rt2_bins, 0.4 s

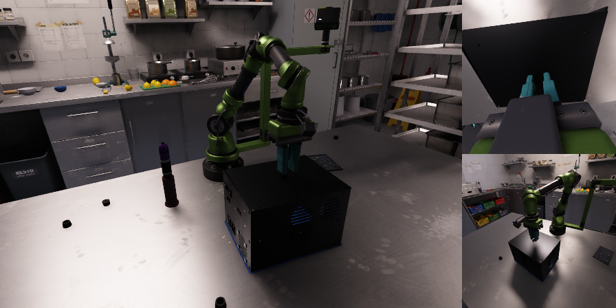R 414 3 213, -1 0 -100, 6 100 0, 21. Camera 886 -369 524, -83 38 -42, 43 90 -3

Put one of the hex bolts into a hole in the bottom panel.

0 121 165 138 127 141 209 94
